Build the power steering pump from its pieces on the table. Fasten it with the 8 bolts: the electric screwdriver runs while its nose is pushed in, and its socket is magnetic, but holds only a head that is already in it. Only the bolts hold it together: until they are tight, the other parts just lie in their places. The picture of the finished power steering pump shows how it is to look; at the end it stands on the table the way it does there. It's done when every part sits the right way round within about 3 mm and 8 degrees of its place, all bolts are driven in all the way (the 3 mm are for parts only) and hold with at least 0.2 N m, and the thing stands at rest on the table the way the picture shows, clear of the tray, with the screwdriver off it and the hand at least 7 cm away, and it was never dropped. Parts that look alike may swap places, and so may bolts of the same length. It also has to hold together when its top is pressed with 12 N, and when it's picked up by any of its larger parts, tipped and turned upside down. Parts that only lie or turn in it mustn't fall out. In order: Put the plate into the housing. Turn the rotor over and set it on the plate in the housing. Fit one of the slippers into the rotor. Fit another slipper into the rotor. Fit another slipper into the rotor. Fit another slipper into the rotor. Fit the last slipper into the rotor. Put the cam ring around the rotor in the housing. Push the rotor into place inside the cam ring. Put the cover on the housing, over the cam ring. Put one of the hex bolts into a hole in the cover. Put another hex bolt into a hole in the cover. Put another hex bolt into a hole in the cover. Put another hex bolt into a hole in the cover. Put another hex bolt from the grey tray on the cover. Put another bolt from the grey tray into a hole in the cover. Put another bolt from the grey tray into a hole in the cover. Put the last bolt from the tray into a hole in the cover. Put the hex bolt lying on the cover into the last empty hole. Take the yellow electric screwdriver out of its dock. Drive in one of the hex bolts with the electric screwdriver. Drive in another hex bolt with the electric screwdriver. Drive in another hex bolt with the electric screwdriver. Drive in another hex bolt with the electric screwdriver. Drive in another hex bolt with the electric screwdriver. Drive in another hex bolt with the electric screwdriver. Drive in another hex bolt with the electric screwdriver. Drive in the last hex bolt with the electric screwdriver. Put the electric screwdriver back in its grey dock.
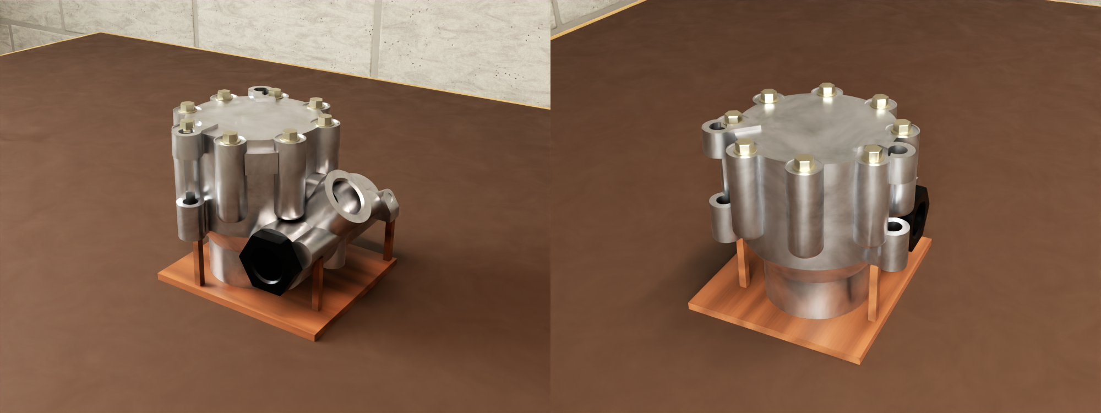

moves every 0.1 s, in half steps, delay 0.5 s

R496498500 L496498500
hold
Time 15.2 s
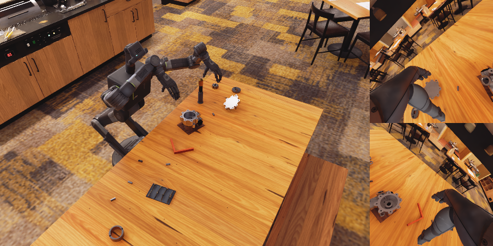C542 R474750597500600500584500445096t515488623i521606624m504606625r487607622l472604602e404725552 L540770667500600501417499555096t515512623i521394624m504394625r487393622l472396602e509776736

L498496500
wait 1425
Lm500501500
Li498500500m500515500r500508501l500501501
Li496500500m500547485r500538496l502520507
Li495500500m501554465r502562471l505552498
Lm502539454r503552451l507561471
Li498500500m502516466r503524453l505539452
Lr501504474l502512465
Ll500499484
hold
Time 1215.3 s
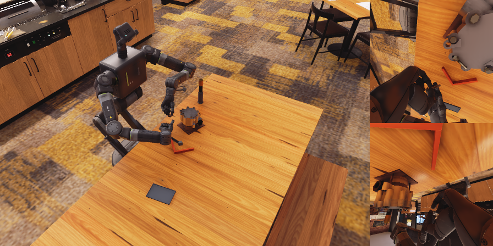C542 R473803590529483594456585528009t518530607i518564608m507544574r490540566l479539560e392781550 L472798598515542410549418470000t517460606i519445607m507455562r490457556l478458551e501773701

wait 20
R498488502 L500488502
R498464502 L500466502
R496444496496498494500 L502450504500498504500
R489446485491496484500 L508454508501492514500
R481458475485494473500 L513474515503486524500
R475472469481494467500 L517490515505482530500
R476478467480494465500 L519500517505480532500
R476482467480494465500 L519504517505480532500
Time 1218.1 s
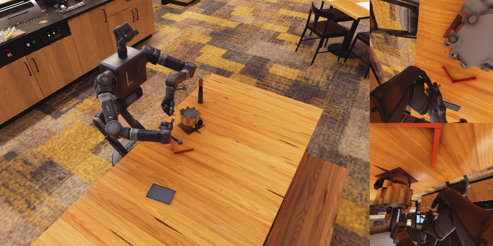C542 R472797590528484595457586528009t518530607i518564608m507544574r490540566l479539560e391779549 L472793598515542410550418470000t517460606i519445607m507455562r490457556l478458551e502770700

R476482467480492465500 L519506517503480532500
R477484469480490467500 L519506517503480532500
R477484469478490467500 L519506517505480532500
R477480469477490469500 L521504519505480532500
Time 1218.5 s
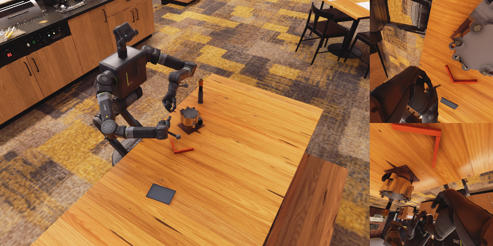C542 R468791584522490597475595516009t518530607i518564608m507544574r490540566l479539560e385775545 L475790601517547414567430475000t517460606i519445607m507455562r490457556l478458551e502771703

R476480467475488469500 L521504519505482532500
R475480469475486471500 L521504519502480534500
R477480469475486471500 L521506517502480534500
R477480471475486473500 L521506517505480532500
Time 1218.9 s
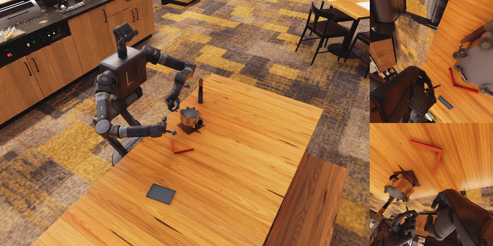C542 R464789577515499599497600501009t518530607i518564608m507544574r490540566l479539560e379772542 L479792604517553417583447483000t517460606i519445607m507455562r490457556l478458551e501774708

R477478471473486473500 L519506517505482532500
R475480469473486471500 L519504517505482532500
R473480469473484471500e464478492 L517506517503482530500
R473480469475484471500 L517510517503482526500
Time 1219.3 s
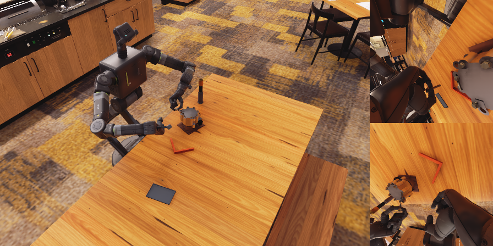C542 R459786571507513599518597485009t518530607i518564608m507544574r490540566l479539560e373769540 L484793607515559421595468494000t517460606i519445607m507455562r490457556l478458551e500777714

R473480469475484473500 L513520513503486520500
R475480469473486475500 L508530508501492512500
R475480471471484477500 L500532504
R475478471471482479500 L498520504t501497499
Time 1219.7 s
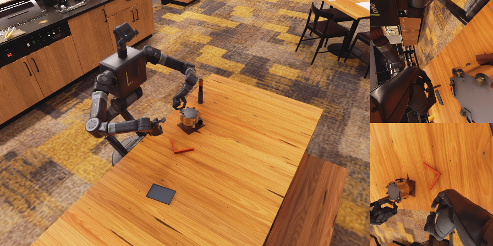C542 R454783564502530595539588471009t518530607i518564608m507544574r490540566l479539560e367765539 L487795610511565424599490506000t517460606i519445607m507455562r490457556l478458551e499780718

R475478473471482481500 L498506502
R475480473469482483500
R475480473467480482500 Lt501496498
R473480471467480482500
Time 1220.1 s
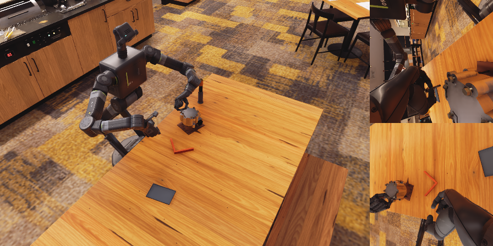C542 R449780557499547588557573462009t518530607i518564608m507544574r490540566l479539560e360762538 L489800612510567426599499512000t517460606i519445607m507455562r490457556l478458551e497783721

R475478473469480483500
R475480473469482483500
R475482473469480483500
R475482473469480485500
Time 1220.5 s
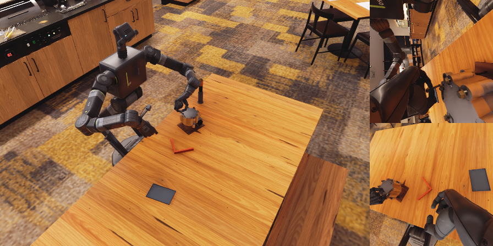C542 R444777551495565576570556456009t518530607i518564608m507544574r490540566l479539560e355759538 L489801612510567426599499512000t518460606i519445607m507455562r490457556l478458551e496784721

R475482473469480485500
R475482475467482486500
R473482473466482488500
R473480475464480490500
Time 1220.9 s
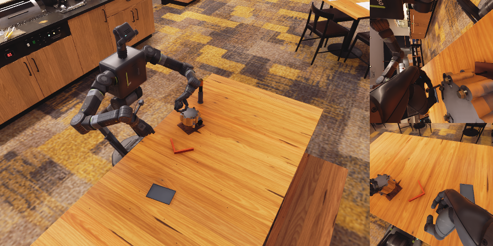C542 R439774544495580560582538456009t518530607i518564608m507544574r490540566l479539560e349756539 L489802612510567426599499512000t518460606i519445607m507455562r490457556l478458551e496784721

R473482475464480492500
R475482475464482492500
R475482475466482494500
R479484479468484495500
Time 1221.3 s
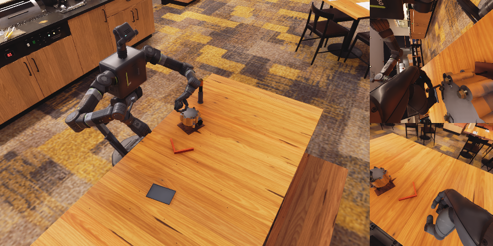C542 R434771537497592540590520461009t518530607i518564608m507544574r490540566l479539560e343753540 L489801612510567426599499512000t518460606i519445607m507455562r490457556l478458551e496784721

R481486483472486495500
R487490487478488495500
R490492492484492497500
R496494496
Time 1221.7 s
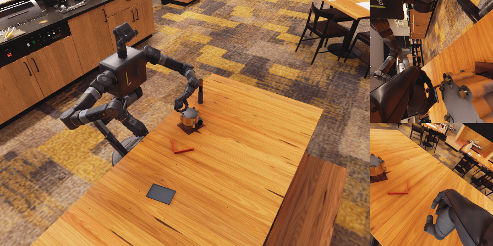C542 R429769531498599517595507470009t518530607i518564608m507544574r490540566l479539560e336749542 L489801612510567426599499512000t518460606i519445607m507455562r490457556l478458551e496784721

R498496500498498500500
hold
hold
hold
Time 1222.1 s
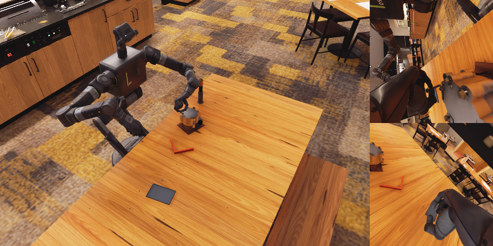C542 R426767527500600501597500478009t518530607i518564608m507544574r490540566l479539560e331746543 L489801612510567426599499512000t518460606i519445607m507455562r490457556l478458551e496784721

Li501504498
hold
hold
hold
hold
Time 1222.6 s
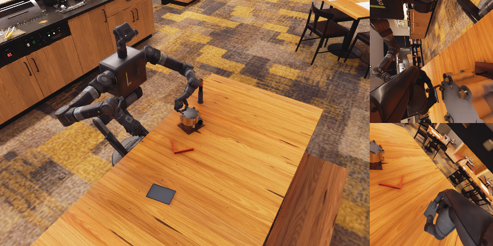C542 R426767527500600500598500478009t518530607i518564608m507544574r490540566l479539560e331746544 L489801612510567426599499512000t518460606i519445607m507455562r490457556l478458551e496784721

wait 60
L500498502500500502500
L504500502496502510500
L508502500489504524500
L508506500489504524500
L504506502
L502504502
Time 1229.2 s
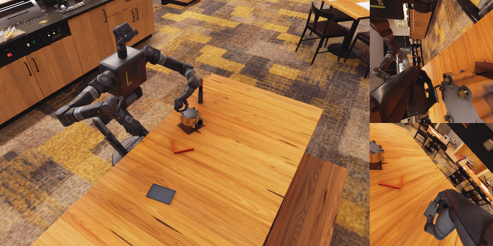C542 R426767527500600500598500478009t518530607i518564608m507544574r490540566l479539560e331746544 L489801612510567426599499512000t518460606i520445607m507455562r490457556l478458551e496784721

L500504502
L500504500
L502502500
L502500498
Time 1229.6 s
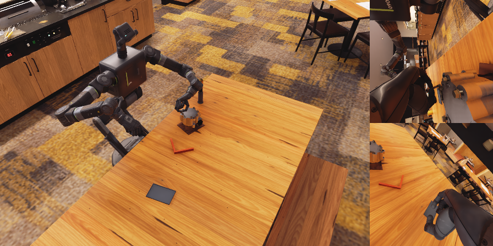C542 R426767527500600500598500478009t518530607i518564608m507544574r490540566l479539560e331746544 L489802612500563422599512510000t518460606i520445607m507455562r490457556l478458551e494787720

L502500498t501496499
L500500498
hold
hold
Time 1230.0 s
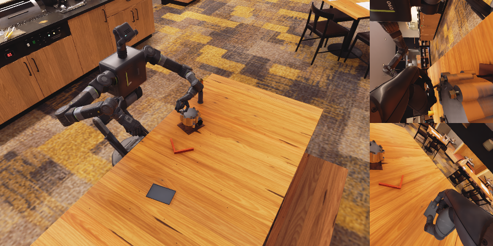C542 R426767527500600500598500478009t518530607i518564608m507544574r490540566l479539560e331746544 L489803611500563422599512510000t518460606i520445607m507455562r490457556l478458551e494788720

Li500505497
hold
hold
hold
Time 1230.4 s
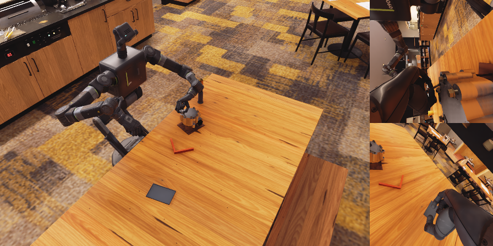C542 R426767527500600500598500478009t518530607i518564608m507544574r490540566l479539560e331746544 L490804611500563422599512510000t518460606i520445608m507455562r490457556l478458551e494788719

hold
hold
hold
hold
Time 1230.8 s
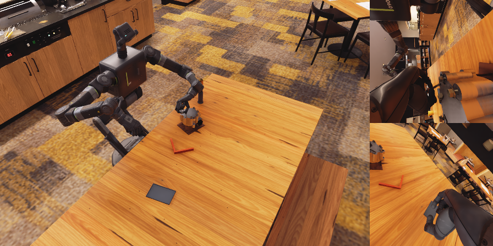C542 R426767527500600500598500478009t518530607i518564608m507544574r490540566l479539560e331746544 L490804611500563422599512510000t518460606i519445608m507455562r490457556l478458551e494788719

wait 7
Lt500497498
hold
hold
L502496506500502500500
L502494508
L504496506
L502500502
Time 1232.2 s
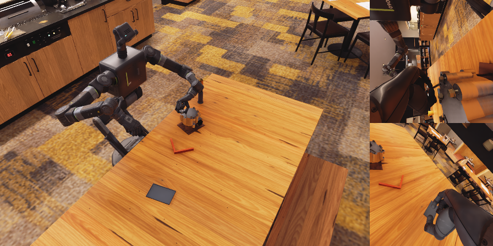C542 R426767527500600500598500478009t518530607i518564608m507544574r490540566l479539560e331746544 L490804611500563422599512510000t518460606i519445608m507455562r490457556l478458551e494788719

hold
L500502500
L500502498
hold
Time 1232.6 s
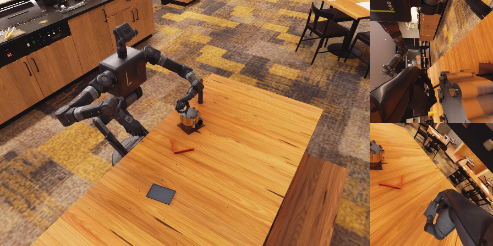C542 R426767527500600500598500478009t518530607i518564608m507544574r490540566l479539560e331746544 L490803611499563422599512509000t518460606i519445608m507455562r490457556l478458551e494788720

hold
hold
L500498502
hold
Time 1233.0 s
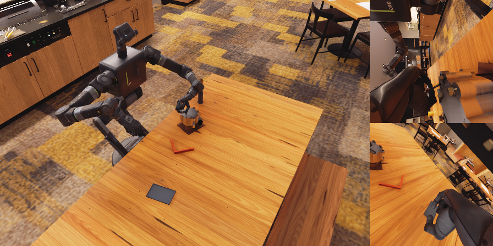C542 R426767527500600500598500478009t518530607i518564608m507544574r490540566l479539560e331746544 L490804611499563422599512509000t518460606i519445608m507455562r490457556l478458551e494788719

Lt500497499
hold
hold
hold
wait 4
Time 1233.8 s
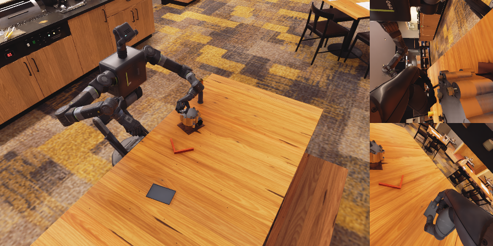C542 R426767527500600500598500478009t518530607i518564608m507544574r490540566l479539560e331746544 L490804611499563422599512509000t518460606i519445608m507455562r490457556l478458551e494788719

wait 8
L500498504494500500500e500500510
L502498508484500497500i501505496
L501498512474498497500
L499498514466498496500
L499498514464500496500
L497498514464500496500
L497500512466500496500
L497502512468500497500
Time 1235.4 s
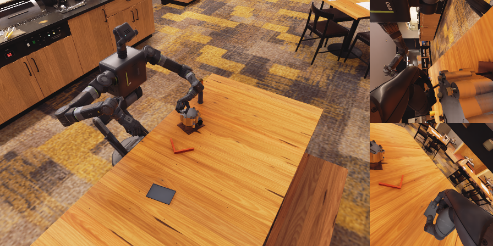C542 R426767526500600500598500478009t518530607i518564608m507544574r490540566l479539560e331746544 L490804611500558419599511508000t518460606i519445607m507455562r490457556l478458551e493790722

L498504510474500497500
L498506508482500497500
L500508504490500498500
L500508502
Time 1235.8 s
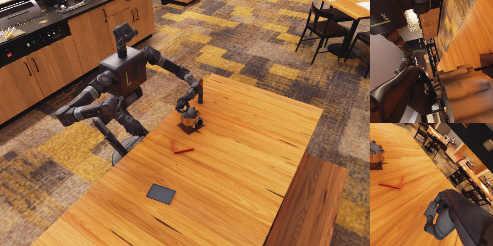C542 R426767527500600500598500478009t518530607i518564608m507544574r490540566l479539560e331746544 L490803613502538407599511506000t518460606i519445607m507455562r490457556l478458551e486797728

L500506502
L500506502
hold
hold
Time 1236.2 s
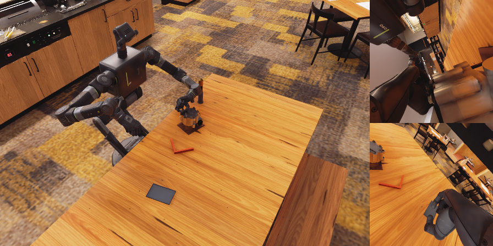C542 R426767527500600500598500478009t518530607i518564608m507544574r490540566l479539560e331746544 L489803614503523403599509505000t518460606i519445607m507455562r490457556l478458551e481801729

hold
hold
hold
hold
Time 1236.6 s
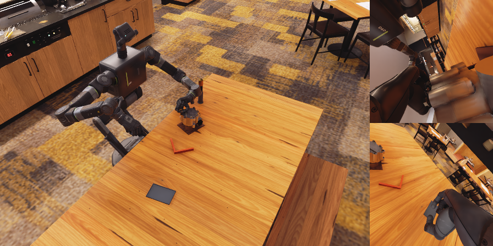C542 R426767527500600500598500478009t518530607i518564608m507544574r490540566l479539560e331746544 L489805614503522402599509505000t518460606i519445607m507455562r490457556l478458551e481802729

hold
hold
hold
hold
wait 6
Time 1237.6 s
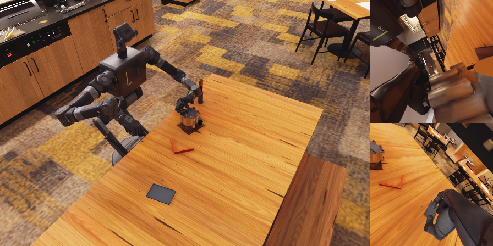C542 R426767527500600500598500478009t518530607i518564608m507544574r490540566l479539560e331746544 L489805614503522402599509505000t518460606i519445607m507455562r490457556l478458551e481802729

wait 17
L500500502498502502500
hold
hold
L502500502500500500500
hold
hold
hold
hold
hold
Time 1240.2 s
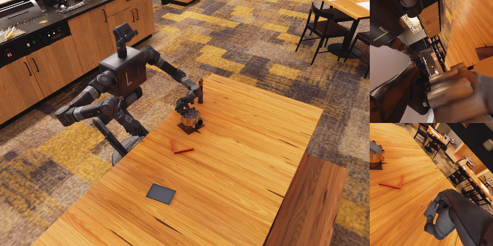C542 R426767527500600500598500478009t518530607i518564608m507544574r490540566l479539560e331746544 L489805614502521402599509504000t518460606i519445607m507455562r490457556l478458551e481802729

hold
hold
hold
hold
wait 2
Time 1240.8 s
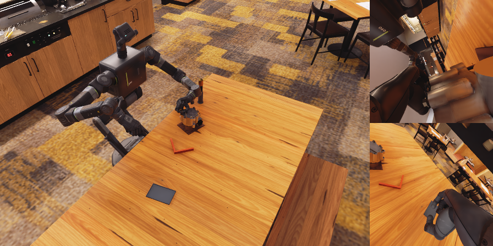C542 R426767527500600500598500478009t518530607i518564608m507544574r490540566l479539560e331746544 L489805614502522402599509504000t518460606i519445607m507455562r490457556l478458551e481802729

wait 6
Lt499497500
hold
Lt500497499
hold
hold
Lt500498499i501504497
Lt500499500i500502499
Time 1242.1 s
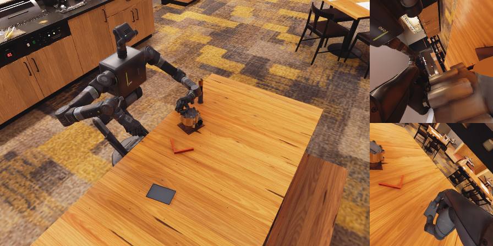C542 R426767527500600500598500478009t518530607i518564608m507544574r490540566l479539560e331746544 L489805614502522402599509504000t517460607i519445607m507455562r490457556l478458551e481802729

Lt500501500i500499500
hold
Lt500502500i500498500
Lt500503500i500497500
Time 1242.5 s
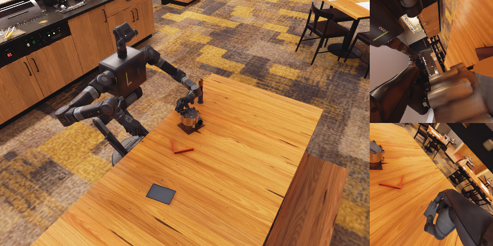C542 R426767527500600500598500478009t518530607i518564608m507544574r490540566l479539560e331746544 L489805614502522402599509504000t517460606i519445607m507455562r490457556l478458551e481802729

Lt500507500i499495500m500500501r500501501l500500501
Lt500508501i499495500m500501505r500502504l500501504
Lt501508500m500502507r500501503l500501503
Lm500502508r500501506l501502505
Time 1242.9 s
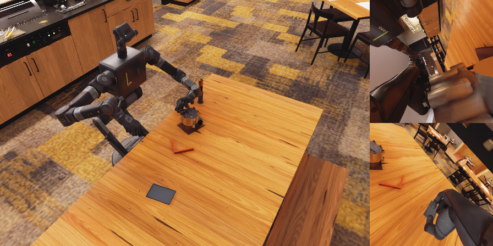C542 R426767527500600500598500478009t518530607i518564608m507544574r490540566l479539560e331746544 L489805614502522402599509504000t517461606i519443608m507455562r490457556l478458551e481802729

Lt501503500m500500506l500500503
Lt501501500m500500504l500500503
Lr500500502l500500502
L500496506t501500500r500501503l501501503
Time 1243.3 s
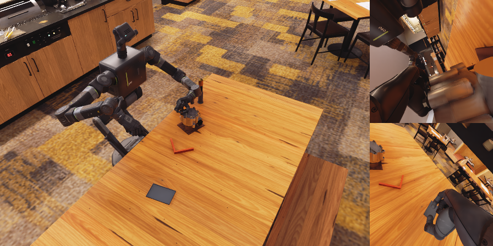C542 R426767527500600500598500478009t518530607i518564608m507544574r490540566l479539560e331746544 L489805614502522402599509504007t517469607i518438608m507456567r490459559l478459554e481802729

L500490510t501499500
L499482516
L499474522t499498500e505486520
L499468524
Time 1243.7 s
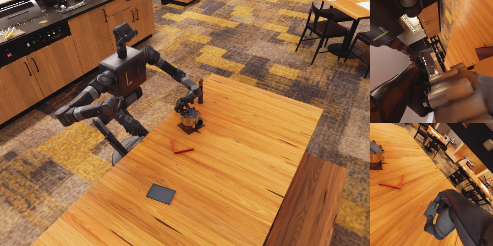C542 R426767527500600500598500478009t518530607i518564608m507544574r490540566l479539560e331746544 L489805614502522402599509504009t518471606i518437608m507457573r490459564l478460558e481802729

L497464524
R500498502 L497474516
L500486508
hold
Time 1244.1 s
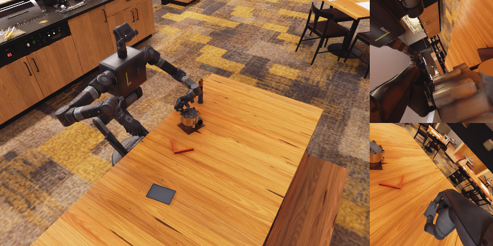C542 R426767527500600500598500478009t518530607i518564608m507544574r490540566l479539560e331746544 L489802617502522402599509504008t518470606i518437608m507457574r490460566l479461560e481800732

hold
hold
hold
hold
